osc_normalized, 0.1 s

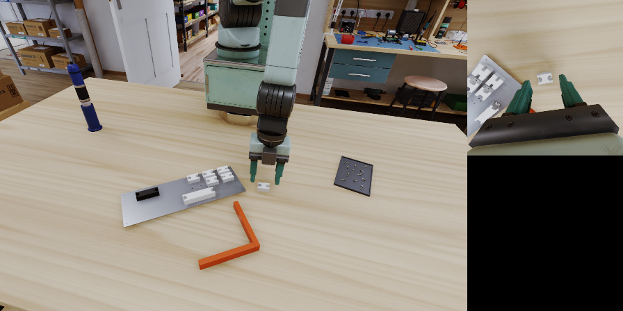R 405 144 804, 0 1 -100, -11 99 0, 54. Camera 897 161 1247, -77 -16 -61, -23 97 3

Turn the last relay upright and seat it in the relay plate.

[0.000, 0.000, -0.037, -0.001, 0.000, 0.009, -0.14]
